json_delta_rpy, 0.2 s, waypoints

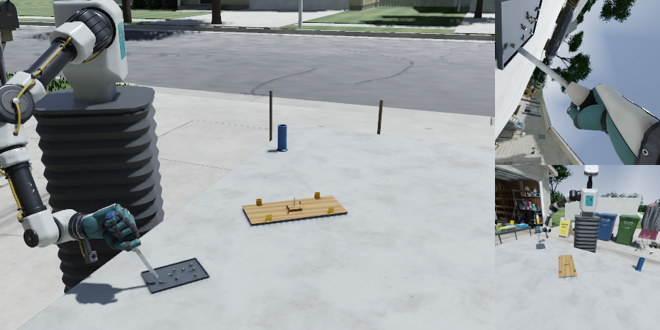R 151 -653 157, 44 -90 0, 85 42 31, 0, tips 36 63 103, 20 36 70, 6 34 70, -9 31 64, -22 30 63. Base. Camera 341 -1617 692, 7 93 -35, 100 -8 -1

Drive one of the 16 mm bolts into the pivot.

{"arm": {"position": {"x": 16.1, "y": 8.1, "z": 8.7}, "rotation": {"roll": -4.6, "pitch": 3.9, "yaw": 6.3}, "thumb": {"thumb_x": -1.2, "thumb_y": 2.2, "thumb_z": -1.1}, "index": {"index_x": 1.4, "index_y": 10.0, "index_z": -13.9}, "middle": {"middle_x": -1.1, "middle_y": 11.0, "middle_z": -8.8}, "ring": {"ring_x": -1.3, "ring_y": 12.7, "ring_z": -10.4}, "little": {"little_x": -0.4, "little_y": 9.0, "little_z": -16.9}}, "base": {"forward": 0.0, "left": -0.1, "turn_left": 0.0}}
